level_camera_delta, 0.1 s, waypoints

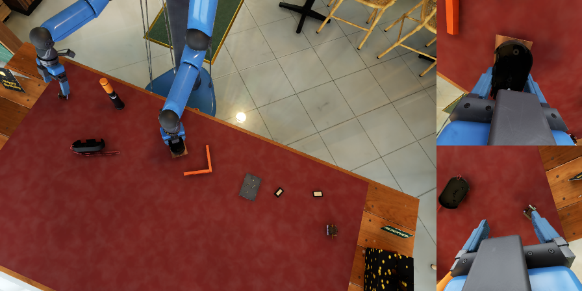R -629 976 571, -21 93 -31, -83 0 56, 94. L -122 1078 373, 0 100 -1, -95 0 -32, 66. Base. Camera 1154, 7 95 31, 100 -7 0

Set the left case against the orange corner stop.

R501500500500500500500 L506501495500475500490
